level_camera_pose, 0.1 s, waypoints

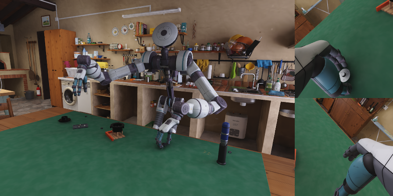R -473 224 1218, -1 100 0, -7 0 -100, 116, tips 21 -10 153, 34 126 154, 9 127 154. L 121 511 1010, -1 100 0, 76 0 65, 50, tips 21 -23 153, 33 -93 155, 9 -93 154. Base. Camera 531, 1 21 98, 100 -2 0
R382556554499600500493500400116t500500500i500500500m500500500 L530628503499600500576500565050t500500500i500500500m500500500 B500500500

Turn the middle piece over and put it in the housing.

R382556554499600500492500400116 L530627503499600500576500565037t500492500i500508500m500508500 B501500500
